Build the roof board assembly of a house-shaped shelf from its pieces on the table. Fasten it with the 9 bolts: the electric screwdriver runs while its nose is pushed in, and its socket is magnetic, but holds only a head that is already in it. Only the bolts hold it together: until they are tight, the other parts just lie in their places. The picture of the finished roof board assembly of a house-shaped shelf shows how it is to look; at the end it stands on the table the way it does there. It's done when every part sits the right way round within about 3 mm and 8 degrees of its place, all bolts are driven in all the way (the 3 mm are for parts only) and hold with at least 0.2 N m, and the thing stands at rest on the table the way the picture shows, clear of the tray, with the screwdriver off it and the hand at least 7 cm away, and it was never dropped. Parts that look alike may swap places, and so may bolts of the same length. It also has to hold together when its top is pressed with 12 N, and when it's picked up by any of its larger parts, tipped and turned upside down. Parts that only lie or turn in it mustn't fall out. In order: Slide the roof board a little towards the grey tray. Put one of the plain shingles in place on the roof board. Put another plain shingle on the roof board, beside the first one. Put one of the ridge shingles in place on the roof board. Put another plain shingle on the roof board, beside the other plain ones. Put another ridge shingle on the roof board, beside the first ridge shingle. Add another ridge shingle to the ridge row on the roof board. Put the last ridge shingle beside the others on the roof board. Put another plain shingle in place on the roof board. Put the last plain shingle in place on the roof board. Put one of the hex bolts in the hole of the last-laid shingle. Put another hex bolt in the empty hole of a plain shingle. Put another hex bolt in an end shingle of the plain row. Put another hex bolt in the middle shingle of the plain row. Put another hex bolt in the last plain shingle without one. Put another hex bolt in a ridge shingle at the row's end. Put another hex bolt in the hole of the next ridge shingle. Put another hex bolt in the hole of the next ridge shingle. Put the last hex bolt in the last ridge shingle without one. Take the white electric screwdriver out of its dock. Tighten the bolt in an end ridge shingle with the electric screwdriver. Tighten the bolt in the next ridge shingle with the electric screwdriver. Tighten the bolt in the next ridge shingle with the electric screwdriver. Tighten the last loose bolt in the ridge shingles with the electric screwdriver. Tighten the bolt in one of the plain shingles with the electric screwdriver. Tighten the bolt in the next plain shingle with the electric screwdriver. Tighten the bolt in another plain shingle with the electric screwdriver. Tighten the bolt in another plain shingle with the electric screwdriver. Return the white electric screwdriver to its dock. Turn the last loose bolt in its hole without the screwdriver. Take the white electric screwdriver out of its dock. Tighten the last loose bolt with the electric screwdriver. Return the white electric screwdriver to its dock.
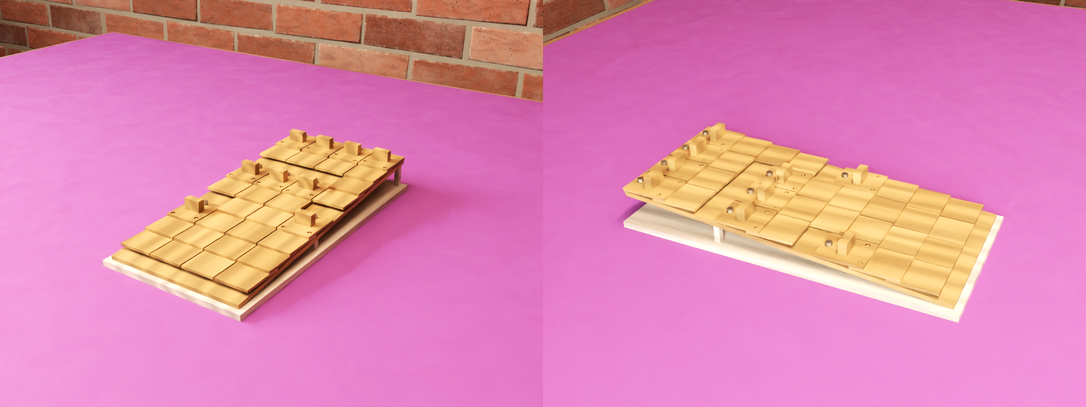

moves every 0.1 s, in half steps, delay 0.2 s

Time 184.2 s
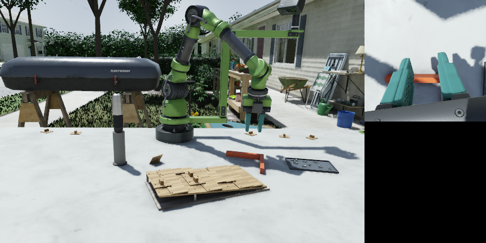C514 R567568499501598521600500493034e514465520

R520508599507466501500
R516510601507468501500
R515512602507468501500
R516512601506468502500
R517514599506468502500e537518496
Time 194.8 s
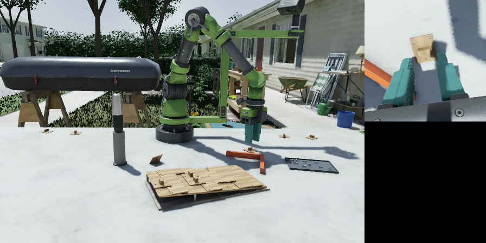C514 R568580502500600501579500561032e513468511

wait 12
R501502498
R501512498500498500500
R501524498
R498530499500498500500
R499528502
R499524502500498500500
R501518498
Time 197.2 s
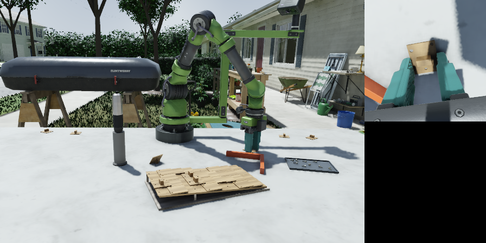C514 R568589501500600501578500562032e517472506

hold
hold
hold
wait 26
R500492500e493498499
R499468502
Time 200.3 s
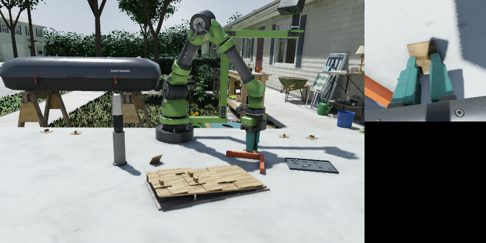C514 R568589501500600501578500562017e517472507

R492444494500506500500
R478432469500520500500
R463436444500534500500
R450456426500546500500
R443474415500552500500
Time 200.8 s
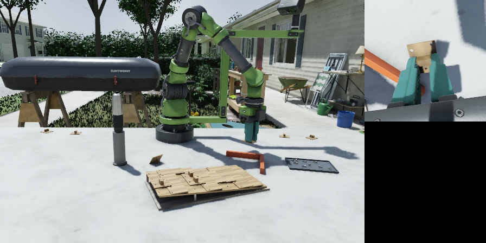C514 R564576497500600500584499554017e510467511

R441478411499554502500
R442478409499554502500
R448480406500554500500
R449484404500556500500
R447488407500556500500
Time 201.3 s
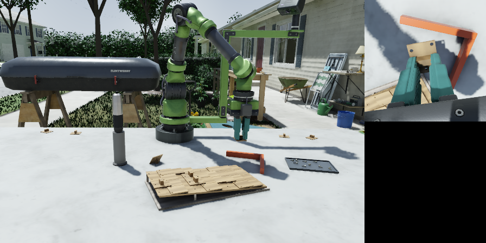C514 R549569474500600500600500508017e501464514

R442490409500554500500
R442492409499554502500e485518462
R444496408499554502500
R445498406500556500500
R445500406500556500500
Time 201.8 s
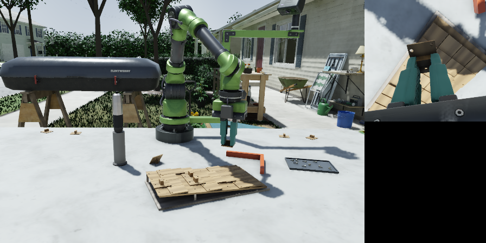C514 R534566448500600500590500457017e498468505

R441504411499554502500
R440508412499554502500
R443508412498554499500
R450514418498548499500
R462530436499536502500
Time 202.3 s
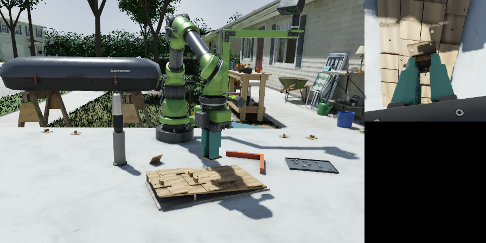C514 R519567424500600501557501418017e496477492

R476544460499524502500
R490548481
R498542493
R501528498498500499500
R500514500
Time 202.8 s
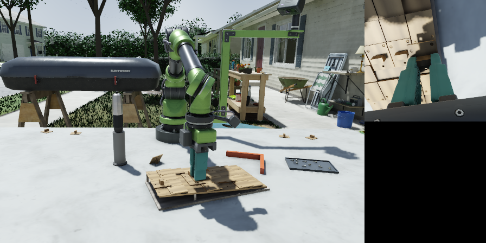C514 R511576411500600500535500406017e496488481

R499506502500500500500
R500504500
hold
hold
hold
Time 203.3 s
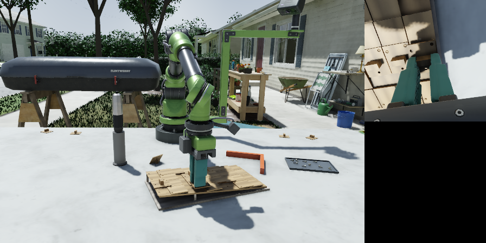C514 R511580411500600500535500406017e496490480

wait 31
R502502501
R503504500
R504506498
R501506498
R500506500
R500506500
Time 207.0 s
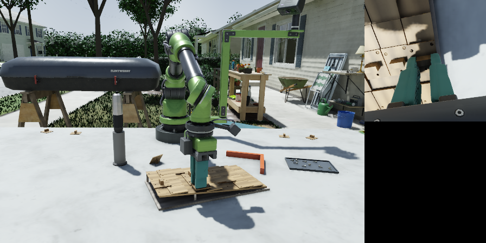C514 R512580411500600500535500406017e496490480

R500506500
R500506500
hold
R502504501
hold
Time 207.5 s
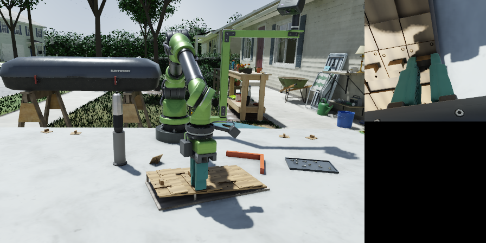C514 R512582411500600500535500406017e496491479

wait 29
R503502500500500500509
R503500500
hold
hold
hold
R500498500
hold
hold
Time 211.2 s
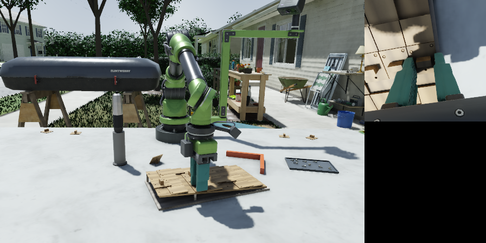C514 R512582411500600500535500406026e496491479

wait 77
R502482501500498500500
R502458504500494500506
R505450525500476500500
R510456552500456500500
R514470568500442500500
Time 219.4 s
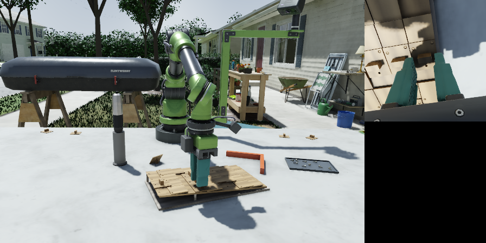C514 R512577411500600500537500407026e496489481

R516484575500438500500e482454547
R515494577502436501500
R514496578502436501500
R515496579503438500500
R515496579501438498500
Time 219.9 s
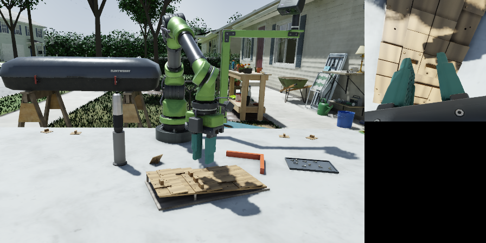C514 R516570429500600499578500437032e492476494

R514496578500438500500
R514494578502436501500
R516494578502436501500
R518498576500438500500
R519498578501438498500
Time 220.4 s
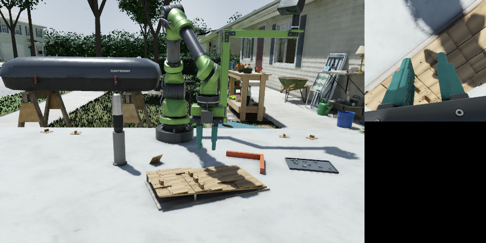C514 R520569450500600500600500492032e491467507

R516496578503436500500
R518494576502436501500
R521496576502438501500
R522498575500438500500
R522498575500436500500
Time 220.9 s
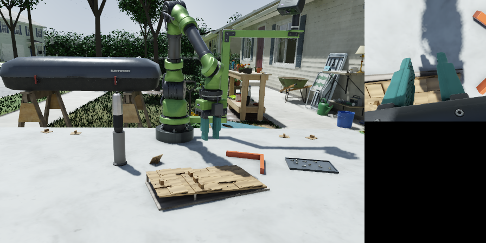C514 R525568471500600500587500550032e492461522

R524496569500436500500
R527496566503436500500
R529496562503436500500
R532496562500436500500
R536498563500436500500
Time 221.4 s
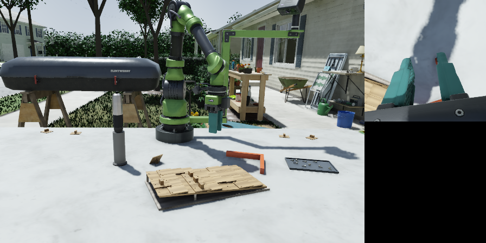C514 R531567491500600500543500590032e496458538

R539500563500438500500
R542500560503438500500
R544500554503436500500
R544502551500436500500
R545504552500438500500
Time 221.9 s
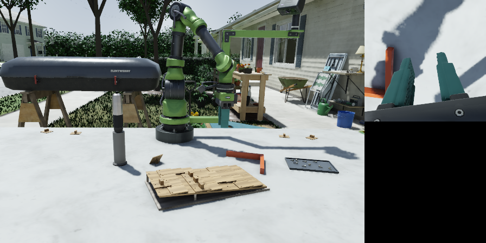C514 R541567508500600500485500599032e497459547

R548502552501438498500
R551500552501436498500
R555502547500436500500
R556504543500438500500e525510415
R558504540501438498500
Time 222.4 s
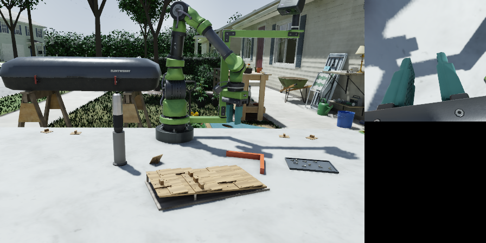C514 R554567522500600500431500573032e498458541

R558504537501438498500
R559506535500438500500
R562506535500438500500
R565506535500436500500
R566506530501436498500
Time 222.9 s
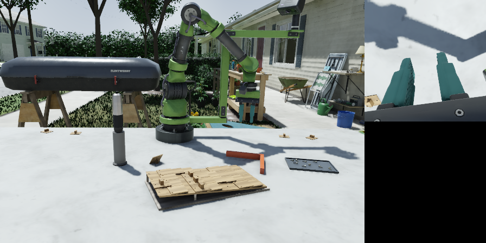C514 R569568533500600500402500522032e509464520

R565506527501438498500
R564506526500438500500
R564502526500436500500
R565500527501436498500
R565502527501438498500
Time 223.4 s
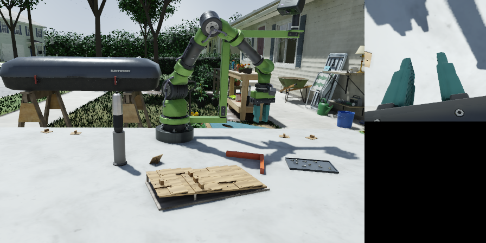C514 R585570540500600500405500468032e526474512

R567506529500438497500
R567508529498436499500
R568508527500436500500
R564520523501442498500e555556509
R554536519501452498500e551568498
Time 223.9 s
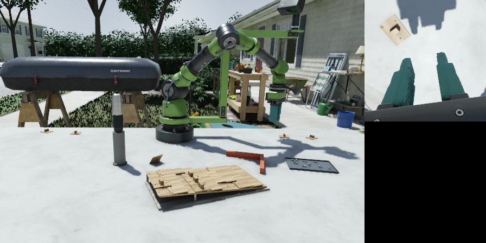C514 R605571549500600500444499417032e542485513

R534542512500470500500e539560490
R515538504498488499500
R504522501
R501508498501500498500
hold
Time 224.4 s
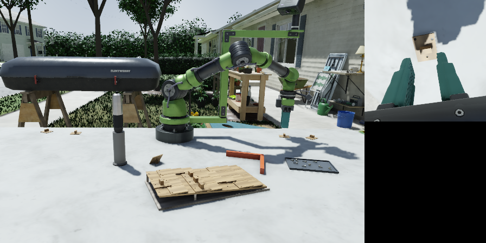C514 R616579553499600500477500403032e554499513

R500500500
hold
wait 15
R498508499
R496520499
R494526498
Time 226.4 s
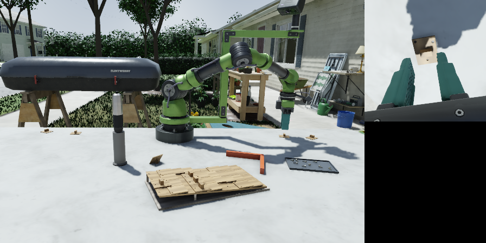C514 R617580553500600500477500403032e554500513

R496526499
R497524500
R499520502
R500512500
R500506500
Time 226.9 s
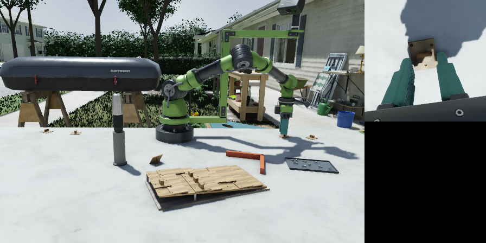C514 R616586552500600500477500403032e554502512

hold
R500500500500500500482
hold
hold
hold
hold
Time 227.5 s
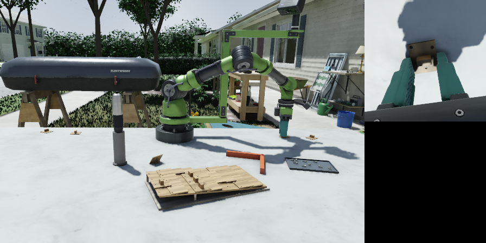C514 R615588552500600500477500403032e555503512

hold
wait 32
R500490500
R500466503e493488499
R491446495500510500500
R472438480500530500500
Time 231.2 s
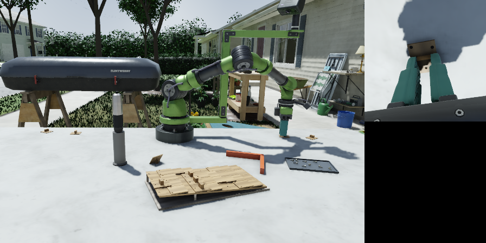C514 R615588552500600500477500403017e555502512

R455448466500548500500
R443470459500558500500
R437486454499562502500
R437490451500564503500e443466466
R438492452502564501500
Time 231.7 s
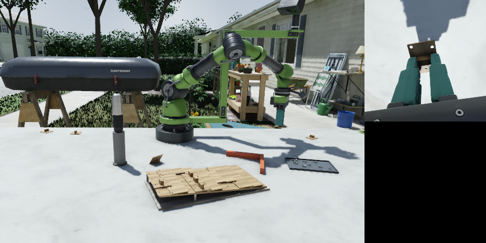C514 R607574546501600500448500414017e544491507

R439494455500564500500
R437494457499564502500
R436492455499564502500
R435492453502566501500e431468493
R434492454502566501500
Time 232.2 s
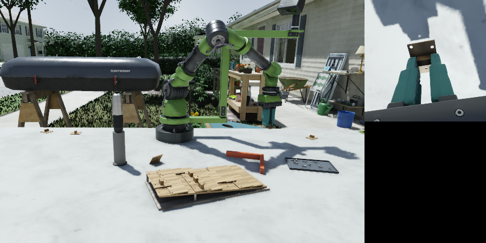C514 R590572534501600500409500459017e528481501

R434490454499564502500
R435490453499562502500
R438490452500564500500
R440492454500564500500e437474523
R440492456502564501500
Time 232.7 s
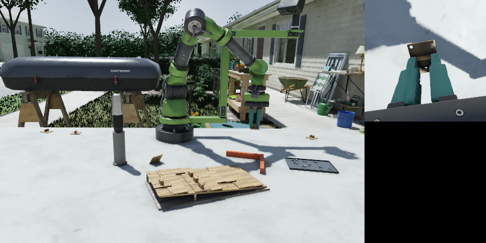C514 R572570521500600500402500519017e508472502

R443492456502564501500
R446492456499564502500
R445494453499562502500
R445494450500562500500
R445494450500564500500
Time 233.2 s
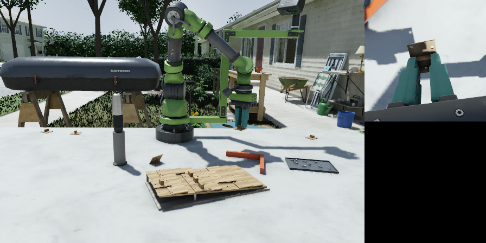C514 R556567509500600500430500572017e493465511

R444496452499564502500
R445498453500564503500
R450496451502564501500e489494522
R453494446500564500500
R456494443500562500500
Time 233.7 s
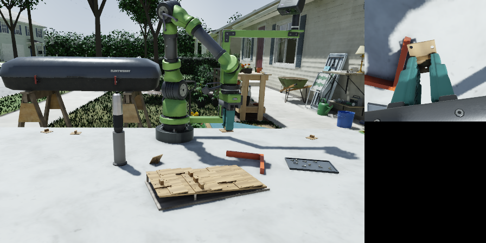C514 R541566495500600500483500599017e487461523

R457496442499562502500
R457496442499564502500
R456494441500564500500
R452494438500564500500
R453496434499564502500
